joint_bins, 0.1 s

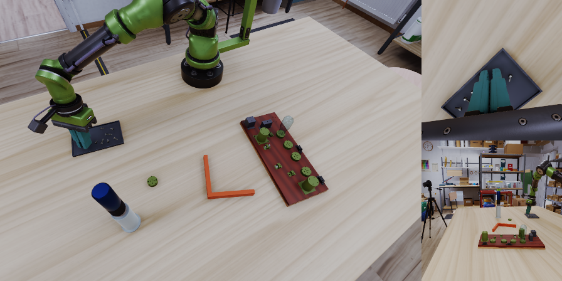R joints 42 54 -52 92 43 64 90, 141 -486 29, 14 -13 -98, -68 -73 1, 6. Camera 622 -380 588, -45 34 -83, 52 85 7

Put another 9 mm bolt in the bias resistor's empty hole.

124 117 132 140 139 118 116 0
